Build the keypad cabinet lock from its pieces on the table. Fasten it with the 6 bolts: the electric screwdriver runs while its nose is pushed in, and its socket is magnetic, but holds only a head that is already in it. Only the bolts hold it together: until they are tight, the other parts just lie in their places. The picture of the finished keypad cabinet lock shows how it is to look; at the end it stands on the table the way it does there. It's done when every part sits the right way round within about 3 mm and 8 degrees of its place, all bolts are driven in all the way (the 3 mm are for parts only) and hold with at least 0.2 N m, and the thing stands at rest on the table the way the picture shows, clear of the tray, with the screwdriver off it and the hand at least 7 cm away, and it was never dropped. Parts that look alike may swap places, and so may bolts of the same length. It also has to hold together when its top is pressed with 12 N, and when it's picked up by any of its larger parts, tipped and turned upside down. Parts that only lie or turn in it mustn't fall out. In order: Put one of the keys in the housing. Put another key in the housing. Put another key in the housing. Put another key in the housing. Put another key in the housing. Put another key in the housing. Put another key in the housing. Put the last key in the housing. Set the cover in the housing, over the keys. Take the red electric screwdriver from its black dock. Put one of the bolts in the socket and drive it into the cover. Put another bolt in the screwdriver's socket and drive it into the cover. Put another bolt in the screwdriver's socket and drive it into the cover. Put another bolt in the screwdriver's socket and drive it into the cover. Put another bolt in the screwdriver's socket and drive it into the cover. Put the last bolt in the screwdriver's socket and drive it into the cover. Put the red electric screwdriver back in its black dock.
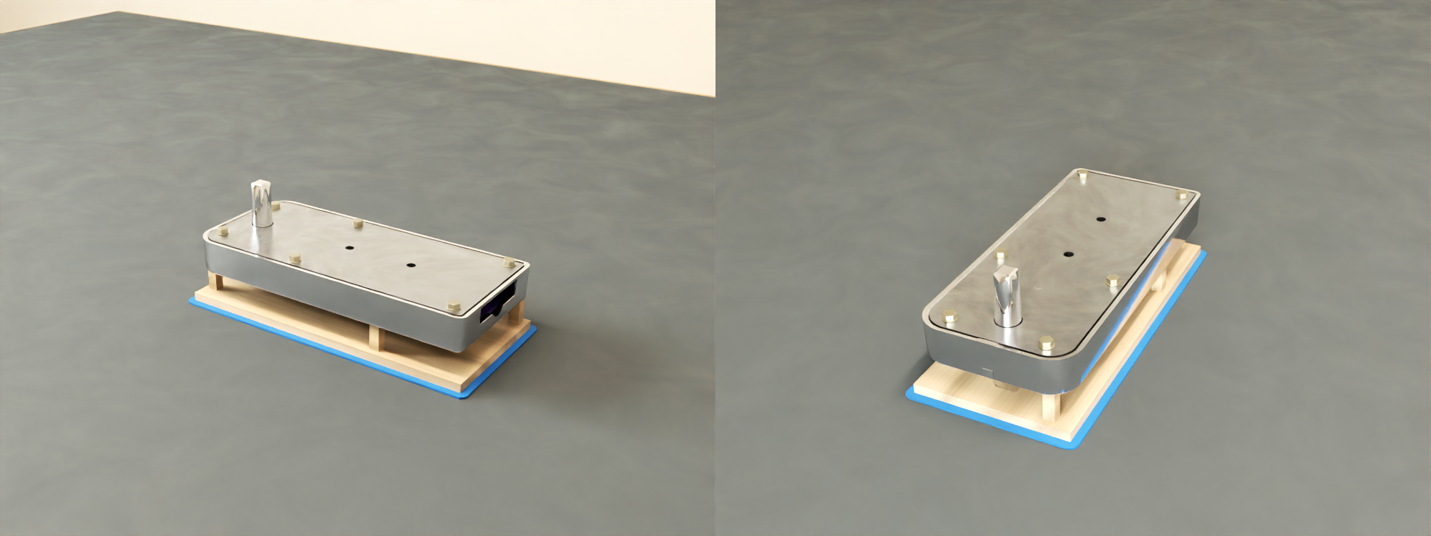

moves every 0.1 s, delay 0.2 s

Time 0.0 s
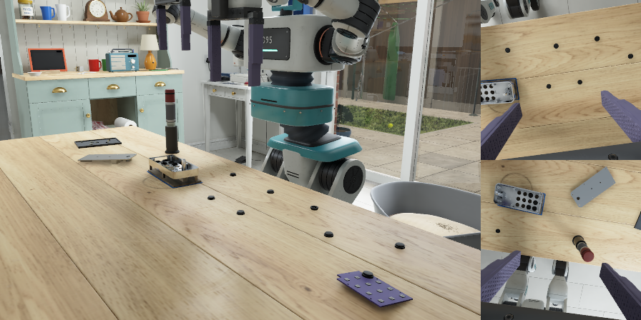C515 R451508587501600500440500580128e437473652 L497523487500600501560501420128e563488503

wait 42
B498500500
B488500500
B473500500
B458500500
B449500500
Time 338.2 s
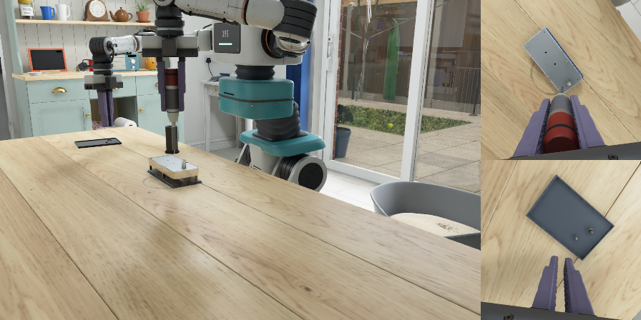C515 R382575631498600498550503587010e408503704 L460545519500600501600500506031e531491499

R491524512506498506500 L501513497
R496517504503499503500 L500510499
R499509500501499502500
L501500500
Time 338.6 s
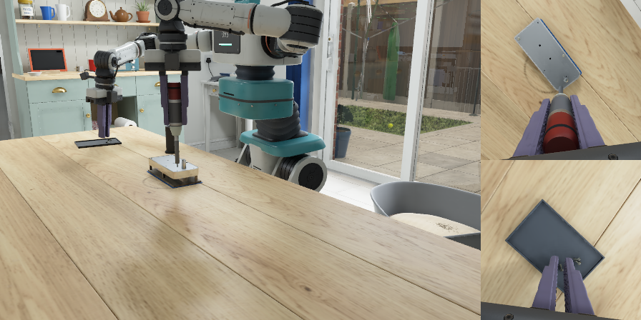C515 R378585637488599506546500589010e408506704 L461552517500600500600500506031e533494499

hold
L500499500
hold
hold
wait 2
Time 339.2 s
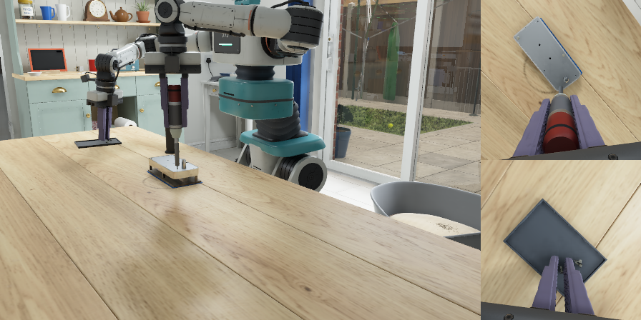C515 R378586637487599506546501589010e408506704 L461552517500600500600500506031e533494499

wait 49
R500500500500499500500
R500499500500495500500 L500500500e501496500
R500498500500490500500 L500501499
R500499500500486500500 L499502500
R499499500500485500500 L500503500
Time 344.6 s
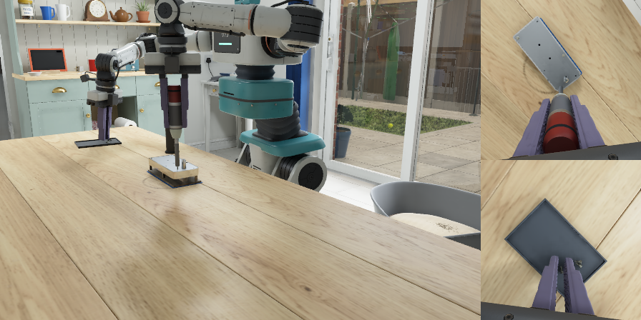C515 R378586637487599505539501592010e408505704 L461552517500600500600500506031e534493499

R499499500500486500500 L500502500
R500500500500487500500 L500501500
R500500500500492500500
hold
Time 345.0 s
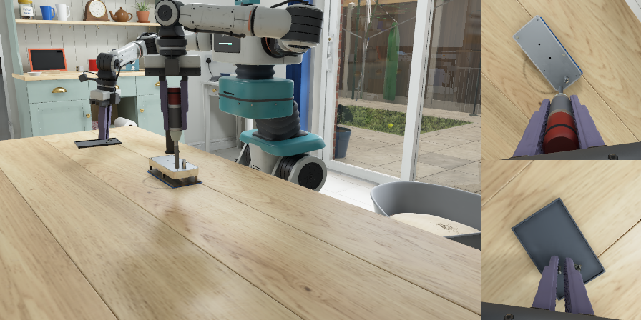C515 R377586637486599502517501598010e409505706 L461554517500600500600500506031e533494499

hold
hold
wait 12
R500504500 L500501500
R500508500 L500504500
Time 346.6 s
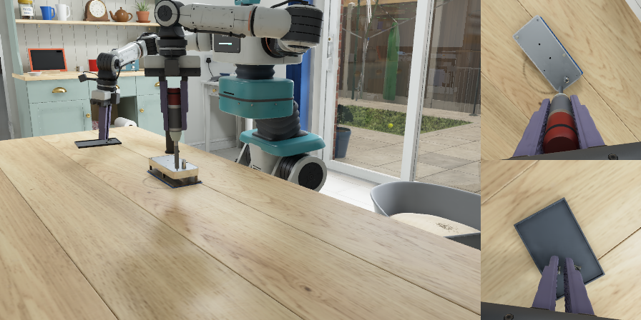C515 R377585637486599502516501599010e409505707 L461554517500600500600500506031e533494499

R500508500 L500505500
R500507499 L500506500
R500505499 L500506500
L500505500
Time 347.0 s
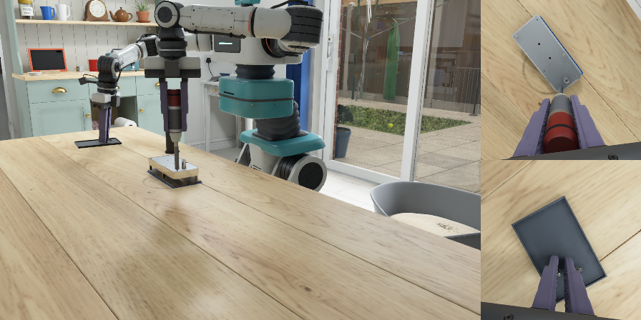C515 R377589637486599502516501599010e409506706 L461555517500600500600500506031e533494499

hold
hold
hold
hold
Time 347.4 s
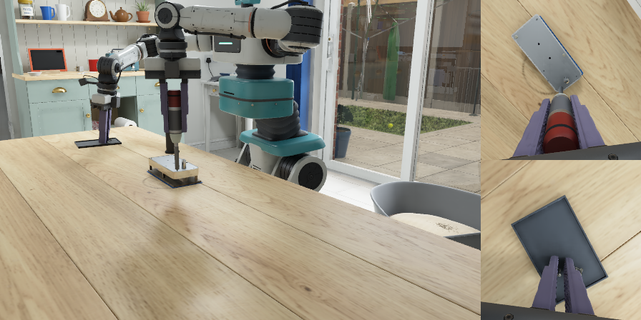C515 R377589637486599502516501599010e409506706 L461555517500600500600500506031e533494499

hold
hold
hold
L500505500
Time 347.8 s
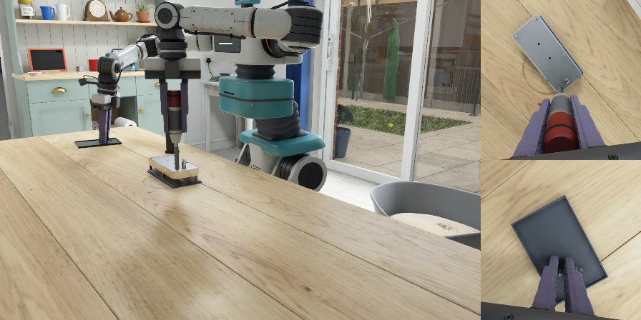C515 R377589637486599502516501599010e409506706 L461555517500600500600500506031e533494499

hold
hold
hold
hold
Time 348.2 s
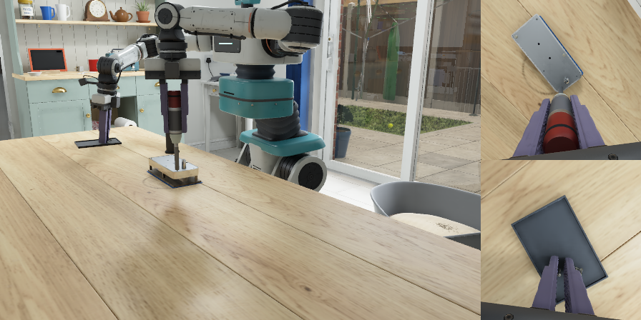C515 R377589637486599502516501599011e409506706 L461555517500600500600500506031e533494499

hold
hold
hold
hold
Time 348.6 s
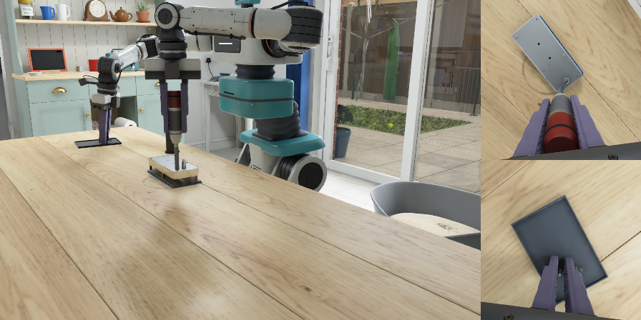C515 R377589637486599502516501599011e409506706 L461555517500600500600500506031e533494499

hold
hold
hold
hold
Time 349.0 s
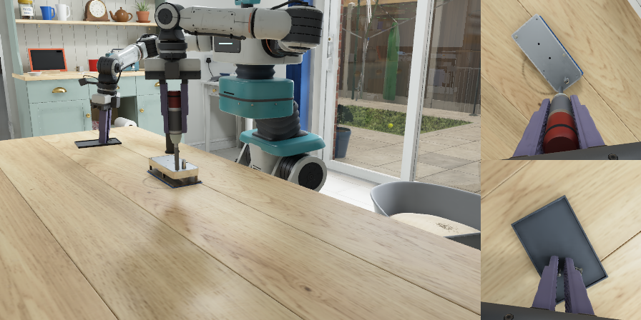C515 R377589637486599502516501599011e409506706 L461555517500600500600500506031e533494499

L500504500
hold
hold
L500504500
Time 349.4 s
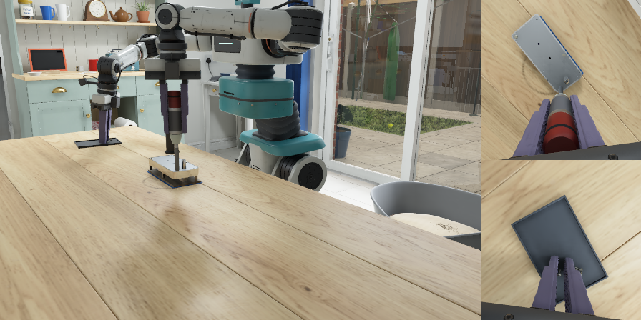C515 R377589637486599502516501599011e409506706 L461555517500600500600500506031e533494499

hold
hold
L500504500
hold
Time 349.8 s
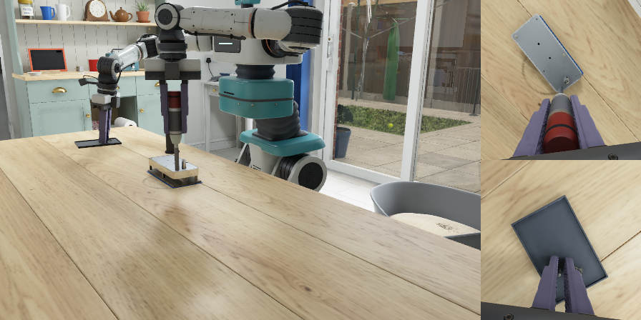C515 R377589637486599502516501599011e409506706 L461556517500600500600500506031e533494499

hold
L500504500
hold
hold
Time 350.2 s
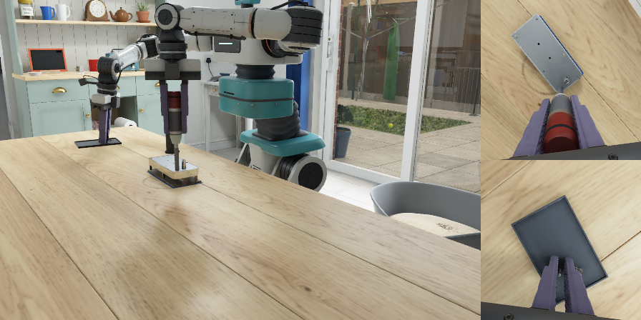C515 R377589637486599502516501599010e409506706 L461556517500600500600500507031e534494499

R500502500500500500489
hold
hold
hold
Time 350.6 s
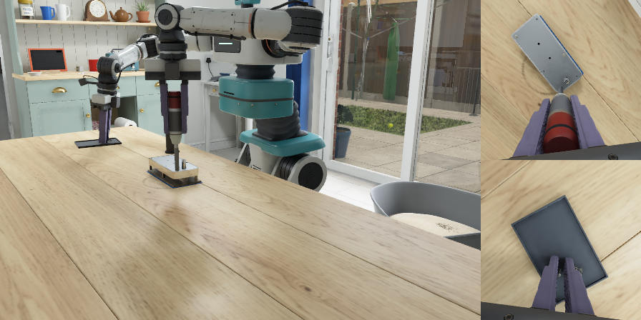C515 R377589637486599502516501599010e409506706 L461556517500600500600500507031e534494499

hold
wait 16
R501500499500500499500 L500503500
R502490497499501496500 L500499500
R504477494497502492500 L500494500
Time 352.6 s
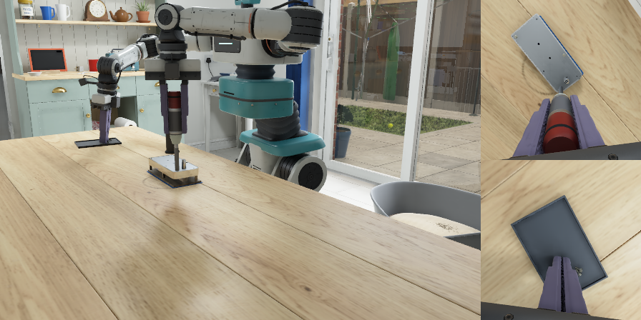C515 R377589637486599502516501599002e409506706 L461556517500600500600500506031e534494499

R510471486495503488500 L499487502
R517472477494504485500 L497477505
R521477470494505484500 L494474510
R523483466494505484500 L490474515
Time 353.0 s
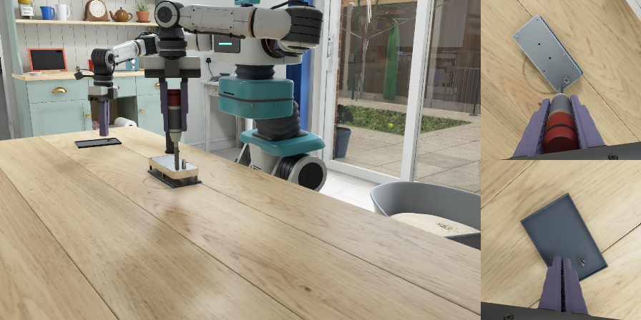C515 R381579632500600496519504598002e408504703 L461552517500600500600500506031e532493499

R524489464494504484500 L487476520
R525492463493505484500 L486479523
R525494463493505484500 L486482525
R525495462493505484500 L485483526
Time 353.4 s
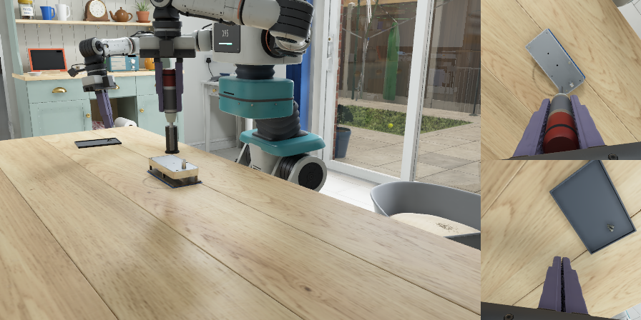C515 R392572617524596487528506596002e406506693 L456541525500600500600500506031e524488501

R525497462493505483500e500510477 L484485527e476488508
R525497462493505484500 L483488527
R526498463493505484500 L482490527
R526498463493505484500 L482491528
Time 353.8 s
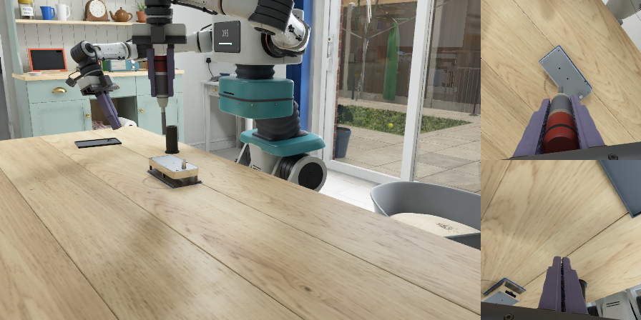C515 R403570600547585475537507593002e406510682 L449534536500600500600500506031e513484504

R526498463493505484500 L482493529
R526499463494505484500 L482495529
R526499464494505484500 L483497528
R527499465493505484500 L485500526
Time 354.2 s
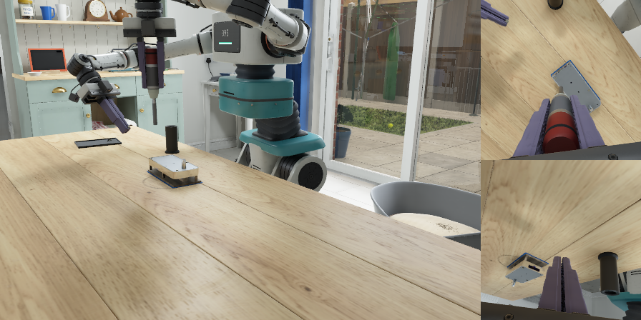C515 R415568584564568464545506589002e409519672 L441531549500600500600500506031e500481510

R527499467493505485500 L488505521e485497511
R526498470494505486500 L491508516
R522498477495504488500 L494509510
R516498485496503492500 L497508504
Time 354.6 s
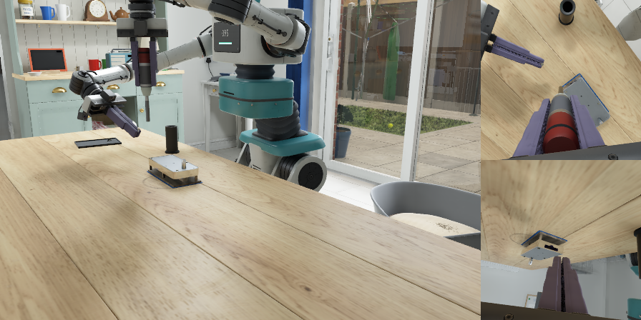C515 R427568569575547453552502585002e414528664 L434532559500600500600500506031e493480515

R509499493498501496500 L499505501
hold
hold
hold
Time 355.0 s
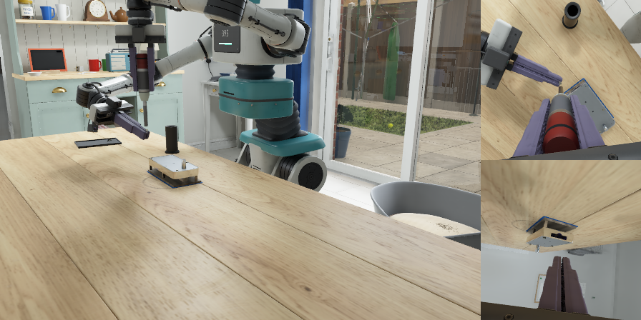C515 R433567563578537449555500584002e416531663 L433535561500600500600500506031e492481516

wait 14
L500500501
L500502503
L500504505
L501503505
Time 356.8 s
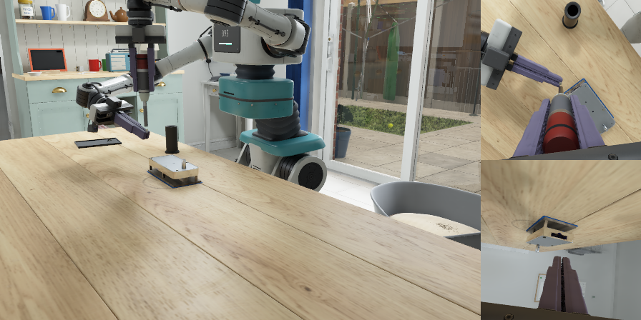C515 R433567563578537449555500584002e416531663 L433535561500600500600500506031e492481516

R500499500 L501503504
L500503502
L500503500
L500503500
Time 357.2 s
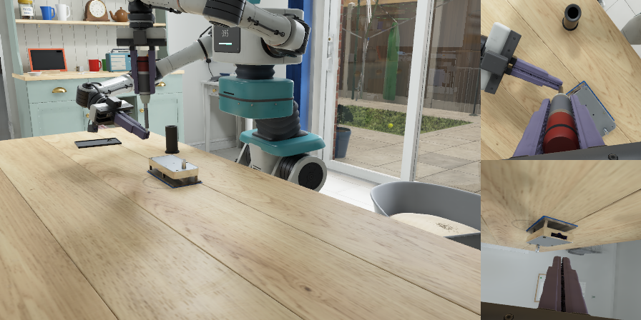C515 R433567563578537449555500584002e416531663 L433537563500600500600500506031e491482516

hold
L500502500
hold
hold
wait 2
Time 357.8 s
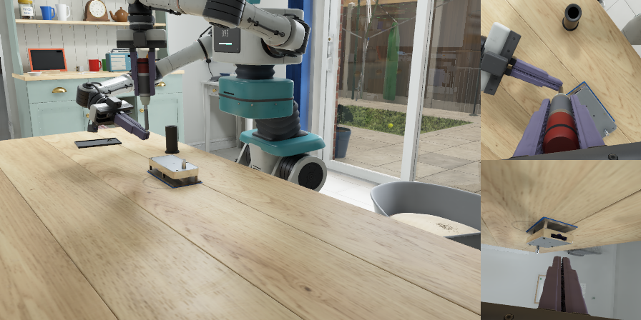C515 R433568563578538449555500584002e415531663 L433538563500600500600500506031e491482516

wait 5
L500502500500492500500
L500501500500472500500
L501500501500456500500
L502501501500451500500
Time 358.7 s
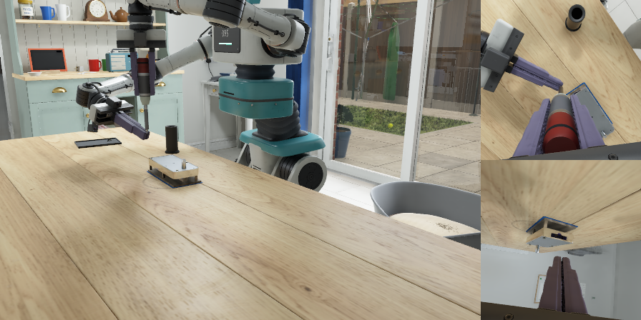C515 R433567563578538449555500584001e415531663 L433538563500600500597500525031e491482516

L501501501500450500500e502492500
L500501500500449500500
L500501500499450500500
L500502500499450500500
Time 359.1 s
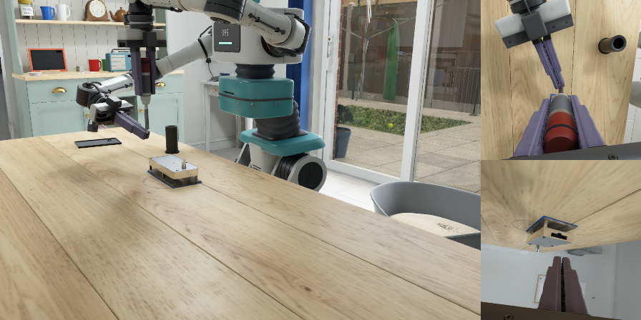C515 R433567563578538449555500584002e416530662 L433538563500600500552500585031e492479516

L500501499500466500500
L501501499500505500500
L501501498500537499500
L501501499500549499500e500505499
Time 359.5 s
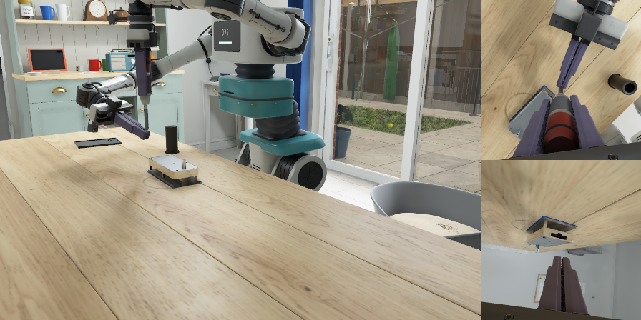C515 R433567563578537449555500584002e416530662 L433538563500600500516500599031e492478516

L501501500500551499500
L501500501500551500500
L500500501500550499500
L499500500500550499500
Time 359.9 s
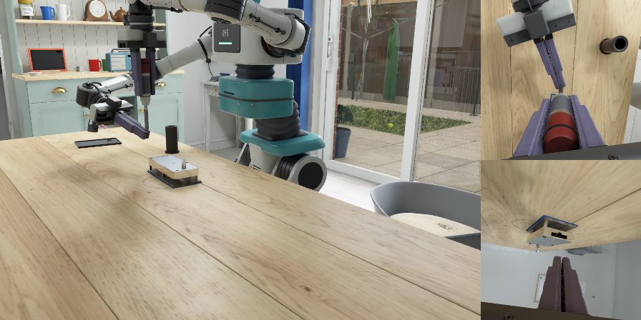C515 R433567563578537449555500584001e416531663 L433538563499600500580500560031e492480516

L500500500500538499500
R500500500 L500500500500509500500
L501500500500492500500
L500500500500499500500e501497500
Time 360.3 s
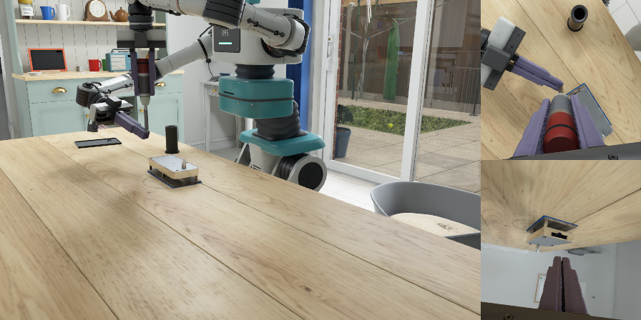C515 R433567563578537449555500584001e416531663 L433538563500600500599500516031e491483516

L500500500500507500500
hold
hold
hold
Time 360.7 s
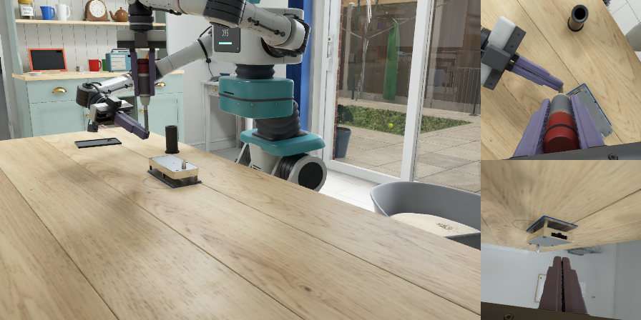C515 R433567563578537449555500584001e416531663 L433538563500600500599500514031e491482516

hold
hold
hold
hold
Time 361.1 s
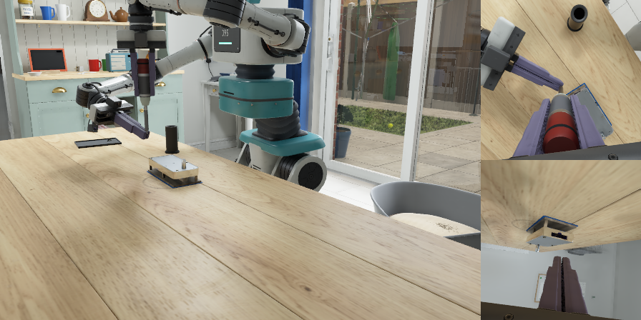C515 R433567563578537449555500584001e416531663 L433538563500600500599500514031e491482516

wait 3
L500500501500497500500
L500500500500481500500
L500501500500465500500
L501500500500456500500
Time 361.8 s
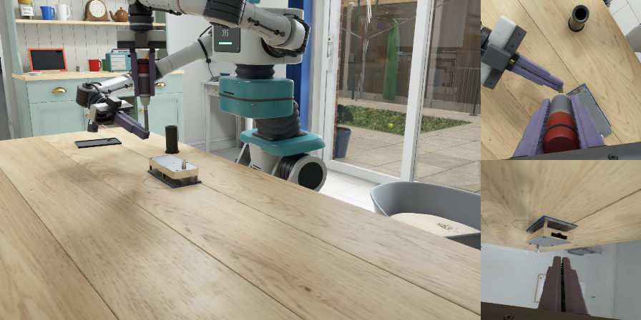C515 R433567563578537449555500584001e416531663 L433538563500600500597500526031e491482516

L501500500500452500500
L501500500500451500500e502492501
L500500500500450500500
L500500501500450500500
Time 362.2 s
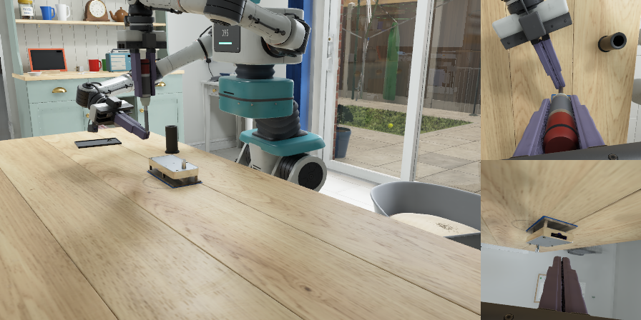C515 R433567563578537449555500584001e416531663 L433539563500600500556500583031e492479516

L500500501500460500500
L500500501500497500500
L500500500500533500500
L500500500500548500500
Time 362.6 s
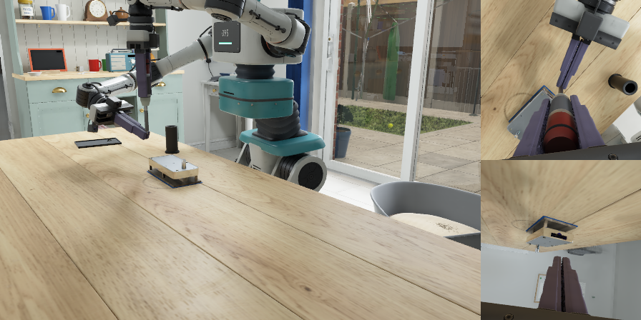C515 R433567563578537449555500584001e416531663 L433539563500600500514500599031e492478517

L500500500500550499500e499504499
L500500500500550499500
L500500500501549500500
R500500500500501499500 L500500500501550500500
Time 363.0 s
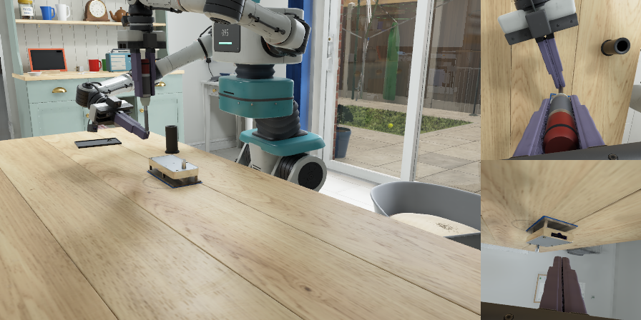C515 R433567563578537450554500584000e416530662 L433538563501600499578500563031e491480516

L500500500501543500500
L500500501501516500500
L500500500500493500500
L500500501500496500500
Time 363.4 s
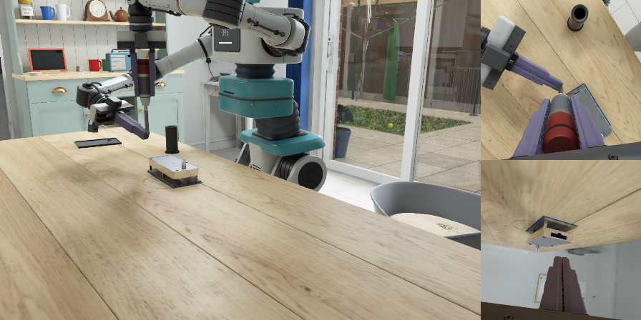C515 R433567563578537449555499584001e416531663 L433539563500600500599500514031e491483516

L500500501500506500500
hold
L500500500501502500500
hold
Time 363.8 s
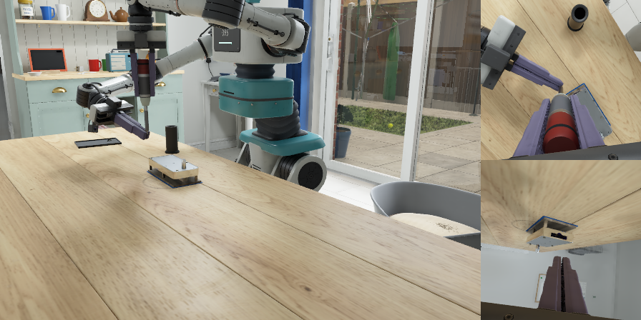C515 R433567563578537449555499583002e416531663 L433539563500600500599500514031e490483516

hold
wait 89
R500499500499500500514
R500499500499500500508
R500499500500500500500
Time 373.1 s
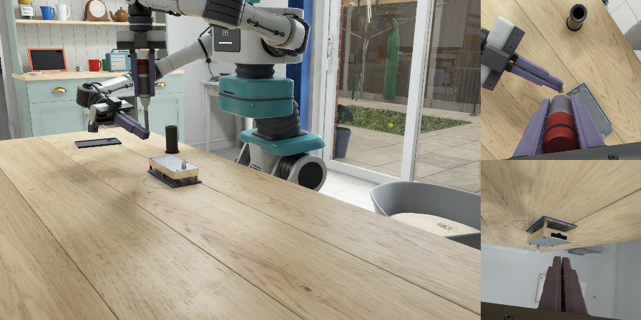C515 R433567563578537449555500583002e416531663 L433539563500600500599500513031e491483516

R500501500
hold
R494499505501500502500 L503498499
R485496512503500505500 L508497496
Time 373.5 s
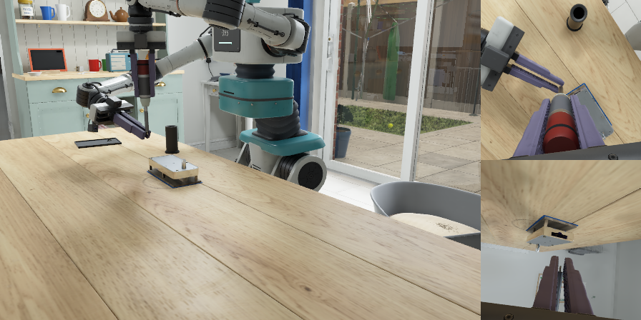C515 R433567563578537449555500584009e416531663 L433539563500600500599500513031e491483516

R478494520505499509500 L512496493
R475496527507498512509 L516495491
R474498532508498514500 L520497491e519497489
R475500534508498515500 L524501491
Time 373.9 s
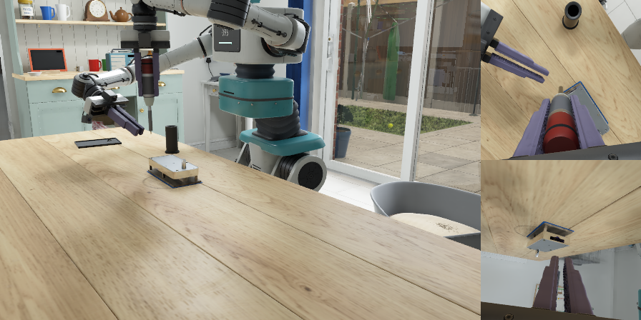C515 R424565571573550453554501584009e411524668 L438538560500600501599500513031e495483513

R476500536508498515500e490476524 L524507492
R476501537509498515500 L521512493
R476502537509498515500 L515517495
R477503537509498515500 L510519497
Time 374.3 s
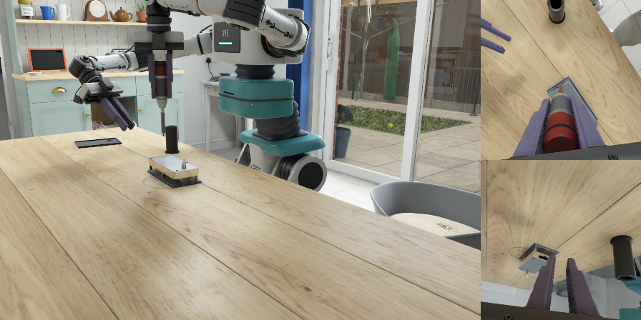C515 R413565587559571462551503586018e407514679 L448541557500600501599500513031e504484507

R477503537508498515500 L506518499
R477503538508498515500 L503515499
R478504538509498515500 L501511500
R479505538509498515500 L500508500
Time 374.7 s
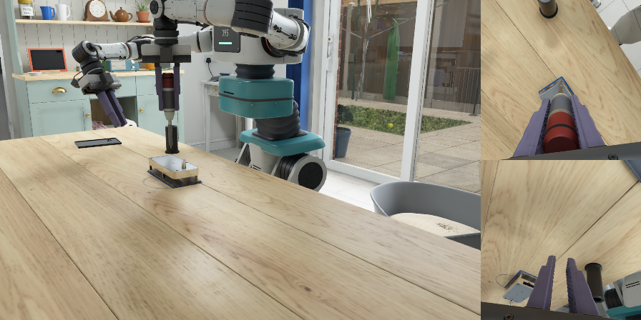C515 R402567603541587473548504587018e406507690 L451549556500600501599499513031e507488506

R478505538509498515500 L500505500
R477506538509498515500
R478508538509498515500
R479509537508498515500
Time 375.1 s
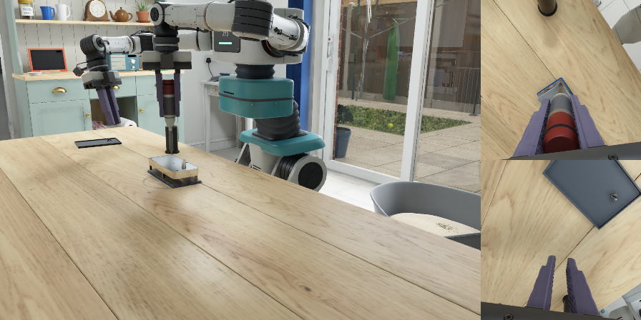C515 R392569620520597486545503589018e407503699 L451552556501600501599499513031e507489505

R479511536508498515500e505493518
R479514535509498515500 Le501499500
R482519532509498514500e504500513
R484523527508499514500
